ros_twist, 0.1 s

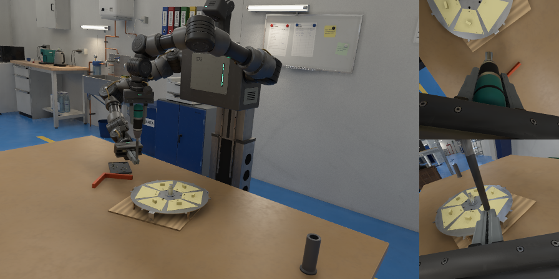R 498 -63 882, 34 91 -24, 94 -35 0, 1. L 500 -51 1052, 1 0 -100, 86 -51 1, 36. Base. Camera 1362 953 1353, -77 -58 -26, -61 79 7

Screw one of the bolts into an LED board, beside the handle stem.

right_twist: {linear: {x: 0.000, y: 0.000, z: 0.000}, angular: {x: 0.00, y: 0.00, z: 0.00}}
right_gripper: {position: 0.000}
left_twist: {linear: {x: 0.000, y: 0.000, z: 0.000}, angular: {x: 0.00, y: 0.00, z: 0.07}}
left_gripper: {position: 0.000}
cmd_vel: {linear: {x: 0.000, y: 0.000}, angular: {z: 0.00}}
